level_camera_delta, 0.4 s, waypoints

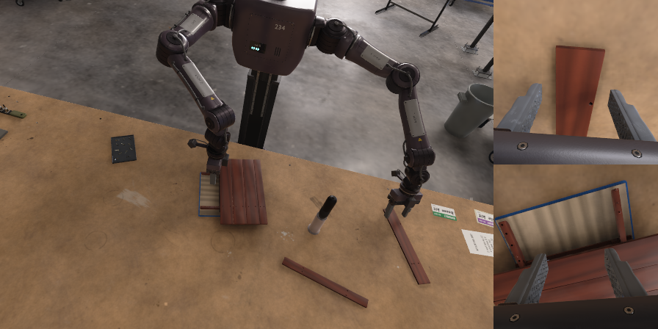R -7 929 702, 0 100 0, 12 0 99, 60. L 735 1005 626, 3 96 -26, 99 0 13, 70. Base. Camera 1038, 10 77 63, 99 -12 0

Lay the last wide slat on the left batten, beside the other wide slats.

R500500500 L501519500500500500500 B500500500
